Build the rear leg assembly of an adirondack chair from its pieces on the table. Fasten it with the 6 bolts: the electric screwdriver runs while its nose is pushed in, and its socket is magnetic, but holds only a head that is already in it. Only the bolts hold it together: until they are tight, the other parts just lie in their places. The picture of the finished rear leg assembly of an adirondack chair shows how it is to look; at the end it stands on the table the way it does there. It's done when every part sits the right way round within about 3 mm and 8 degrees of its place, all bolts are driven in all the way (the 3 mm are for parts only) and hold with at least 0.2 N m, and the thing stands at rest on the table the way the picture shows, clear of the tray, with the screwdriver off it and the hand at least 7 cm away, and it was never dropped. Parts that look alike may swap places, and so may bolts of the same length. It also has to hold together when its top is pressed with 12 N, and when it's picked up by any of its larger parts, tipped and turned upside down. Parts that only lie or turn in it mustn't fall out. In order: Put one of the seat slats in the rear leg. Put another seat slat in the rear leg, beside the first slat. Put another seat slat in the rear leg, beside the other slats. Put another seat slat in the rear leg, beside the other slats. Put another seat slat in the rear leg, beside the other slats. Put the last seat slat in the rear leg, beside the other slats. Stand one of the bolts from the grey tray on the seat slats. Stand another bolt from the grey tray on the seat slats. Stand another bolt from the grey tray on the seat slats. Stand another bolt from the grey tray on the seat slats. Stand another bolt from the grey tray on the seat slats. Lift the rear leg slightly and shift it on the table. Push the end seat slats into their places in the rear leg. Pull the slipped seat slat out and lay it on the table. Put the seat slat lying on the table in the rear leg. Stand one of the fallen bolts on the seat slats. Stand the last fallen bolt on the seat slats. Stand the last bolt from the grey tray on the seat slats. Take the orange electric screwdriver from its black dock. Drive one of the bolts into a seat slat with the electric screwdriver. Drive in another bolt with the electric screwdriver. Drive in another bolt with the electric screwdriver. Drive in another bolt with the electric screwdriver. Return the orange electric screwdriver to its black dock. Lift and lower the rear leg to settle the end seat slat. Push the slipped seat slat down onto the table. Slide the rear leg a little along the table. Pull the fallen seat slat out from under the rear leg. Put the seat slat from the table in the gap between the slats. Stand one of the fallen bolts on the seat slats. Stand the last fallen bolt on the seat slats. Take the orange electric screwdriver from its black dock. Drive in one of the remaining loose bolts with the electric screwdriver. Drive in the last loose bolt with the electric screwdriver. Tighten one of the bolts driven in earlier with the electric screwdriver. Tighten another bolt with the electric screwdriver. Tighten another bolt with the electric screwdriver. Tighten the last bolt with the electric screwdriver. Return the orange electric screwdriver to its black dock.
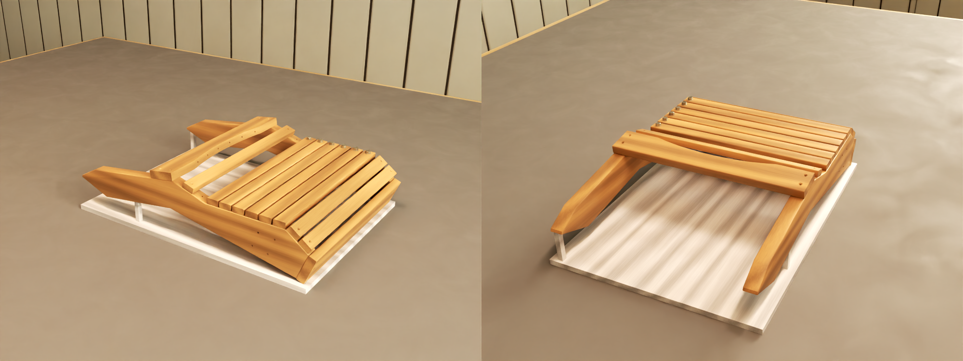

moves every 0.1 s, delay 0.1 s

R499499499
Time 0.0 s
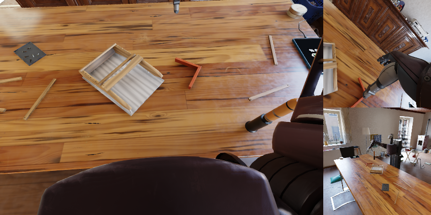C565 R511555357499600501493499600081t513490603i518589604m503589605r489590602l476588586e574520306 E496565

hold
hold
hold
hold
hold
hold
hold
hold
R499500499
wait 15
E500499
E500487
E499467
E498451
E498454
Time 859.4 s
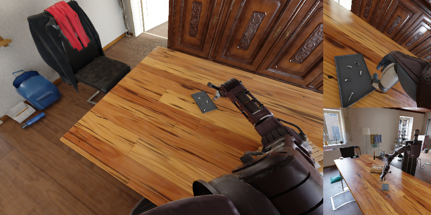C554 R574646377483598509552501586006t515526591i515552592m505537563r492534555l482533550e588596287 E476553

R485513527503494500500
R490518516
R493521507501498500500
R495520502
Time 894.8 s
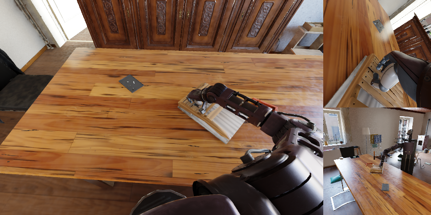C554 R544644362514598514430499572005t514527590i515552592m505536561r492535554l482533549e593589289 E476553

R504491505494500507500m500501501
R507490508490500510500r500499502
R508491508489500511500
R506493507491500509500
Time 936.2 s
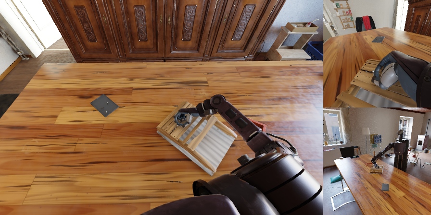C554 R522644330452569446425499566000t515533590i516544591m506537557r492535550l482534546e585604280 E476553

R498503501
R498503501499501500500
R498503501499501500500
hold
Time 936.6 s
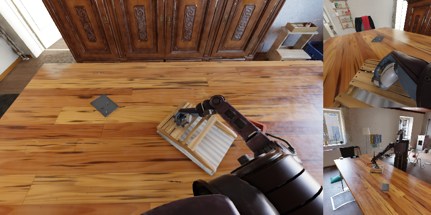C554 R521644331451569446425499567000t515533590i516544591m506537557r492535550l483533545e584605280 E476553

hold
hold
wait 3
Rt500501499i500499499
Rt500499500i500501500
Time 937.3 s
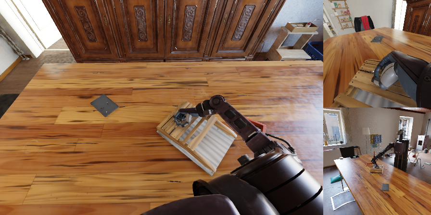C554 R521644331451569447426499567000t515533590i516544591m506537557r492535550l483533545e584605280 E476553

Rt500497500i500503500
Rt500495500i499505500
Rt500494500i499507500m500500502r500500502l500500502
Rm500499503r500499502l499500503
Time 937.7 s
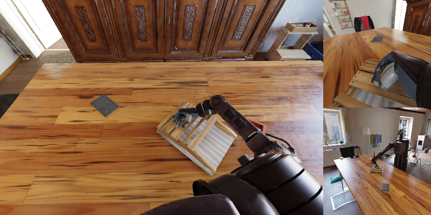C554 R521644331451569447426499567000t515531590i516546591m506537557r492535550l483533545e584605280 E476553

Rm500499503r500499504l499500504
Rm500499503l499500504
R498501499m500500502l499500505
R498499499m500500502r500500502
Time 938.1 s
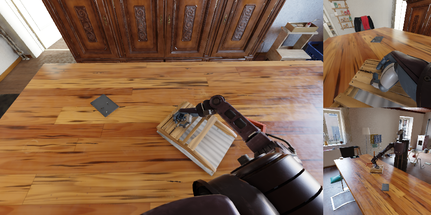C554 R521644331451569447426499567005t515527590i515552591m506536561r492534554l483533548e584605280 E476553

R499497500500500499500l499500504
R500494501503500497500
R502492502507500493500l500500501
R503491503511500490500l500500499
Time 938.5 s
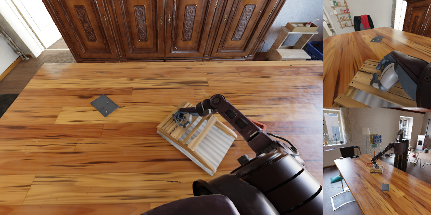C554 R521643331453572449426499567005t515527590i515552591m506536562r492534556l482533552e585604279 E476553

R503492503513500489500l501500498
R503492504513500489500
R502494503511499490500
R502496502508499492500l500500499
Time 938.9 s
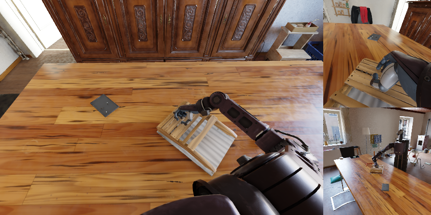C554 R523640333464585462426499567005t515527590i515552591m506536562r492534556l482533551e590600279 E476553

R500498501505500496500
hold
R499499500
hold
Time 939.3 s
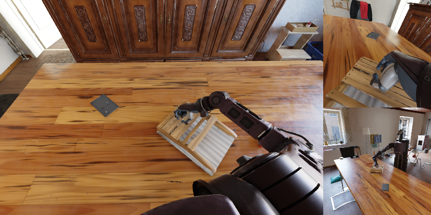C554 R524640333469589467426499567005t515527590i515552591m506536562r492534556l482533550e592598280 E476553

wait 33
R499498499
R500493499
R500485499
R500476499
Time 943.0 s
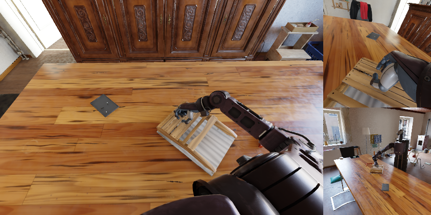C554 R524638333469589467426499567005t515527590i515552591m506536562r492534556l482533550e592597280 E476553

R499473499
R499479499
R499488499
hold
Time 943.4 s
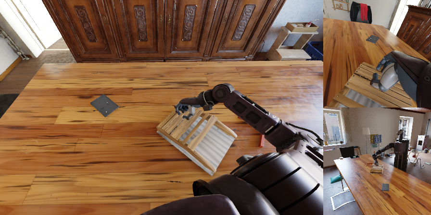C554 R524629333469589467426499567005t515527590i515552591m506536562r492534556l482533550e594593281 E476553

R499498500
hold
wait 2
B501503505
B502513519
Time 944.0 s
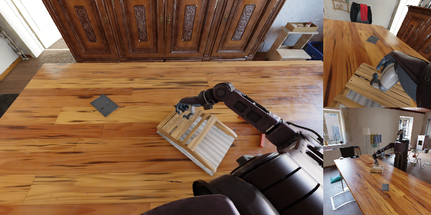C554 R524629333469589467426499567005t515527590i515552591m506536562r492534556l482533550e595592281 E476553

B504525537
B506535552
B507538557
B506536553
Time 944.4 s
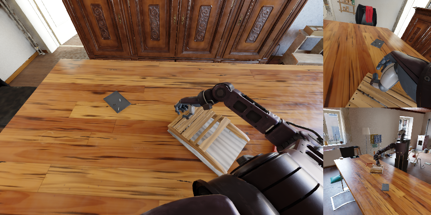C554 R523629333469589467426499567005t515527590i515552591m506536562r492534556l482533550e594592281 E476553

B504526539
R504500499500500500500 B502513520
hold
hold
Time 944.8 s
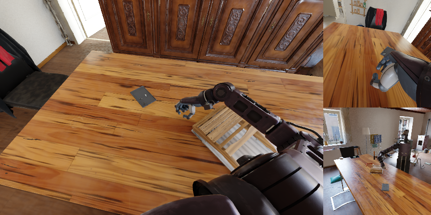C554 R525629333469589467426499567005t515527590i515552591m506536562r492534556l482533550e597592281 E476553

hold
hold
hold
hold
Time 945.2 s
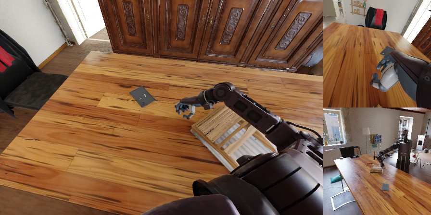C554 R524629333469589467426499567005t515527590i515552591m506536562r492534556l482533550e595592281 E476553

hold
hold
hold
hold
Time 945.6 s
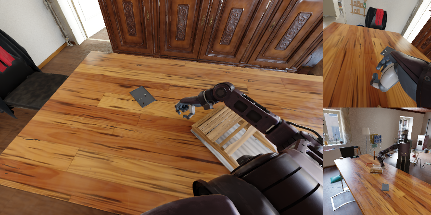C554 R524629333469589467426499567005t515527590i515552591m506536562r492534556l482533550e595592281 E476553

hold
R499499500
hold
Re503505502
Re504509503
Re505511504
Re505510504
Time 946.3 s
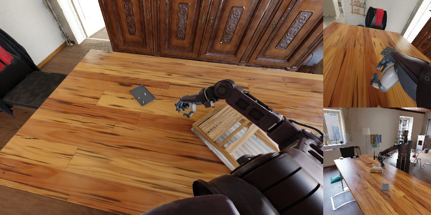C554 R524625333469589467426499567005t515527590i515552591m506536562r492534556l482533550e595590282 E476553

Re504511504
Re504512504
Re504511504
Re503510504
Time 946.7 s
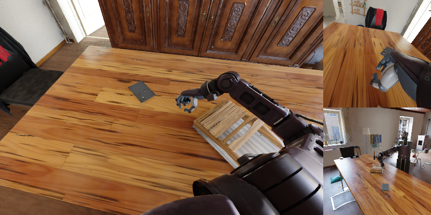C554 R524616333469589467426499567005t515527590i515552591m506536562r492534556l482533550e597586284 E476553

hold
R499500499e502507502
hold
hold
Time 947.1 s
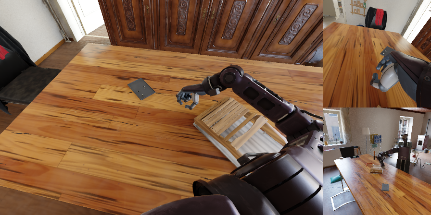C554 R524611333469589467426499567005t515527590i515552591m506536562r492534556l482533550e598583285 E476553

hold
hold
hold
hold
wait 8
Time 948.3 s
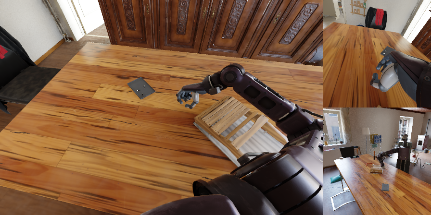C554 R524610333469589467426499567005t515527590i515552591m506536562r492534556l482533550e598583285 E476553

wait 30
R499500500
R498500501
R496501503500501500500
R491503508501502499500
R485506515502504498500
R478509523503506497500
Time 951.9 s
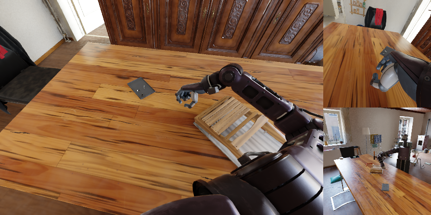C554 R523611334469589468426499568005t515527590i515552591m506536562r492534556l482533550e597584287 E476553

R473511528503508497500
R469511531503508497500
R468511532503509497500
R468511532504509496500
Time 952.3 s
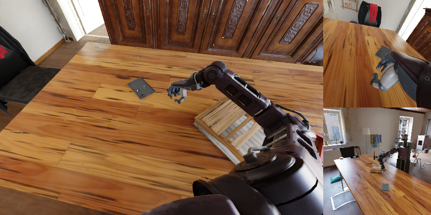C554 R513615345470591473433500574005t515527590i515552591m506536562r492534556l482533550e587590295 E476553

R469511532504509496500
R469511533504509496500
R469511533503509497500
R469512534503509496500
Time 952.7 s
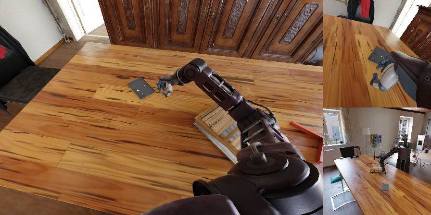C554 R501619358472594480441500581005t515527590i515552591m506536562r492534556l482533550e572596303 E476553

R469513533503509496500
R469513533504509496500
R469512533504508496500
R470512532503508496500
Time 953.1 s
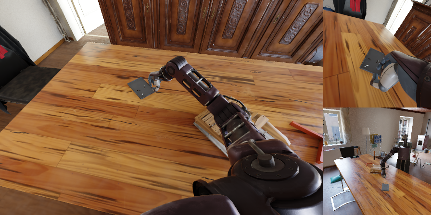C554 R490624371475596486451500587005t515527590i515552591m506536562r492534556l482533550e556597310 E476553

R472512531503508496500
R477514526502508497500
R482516519502506497500
R490520510
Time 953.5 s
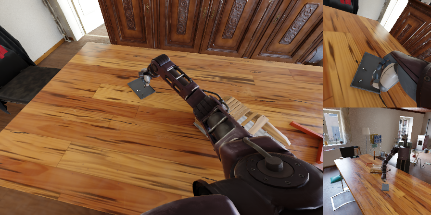C554 R479629383478597491460499592005t515527590i515552591m506536562r492534556l482533550e539594315 E476553

R495521503502502499500
R498519499
R498513498
R499507499
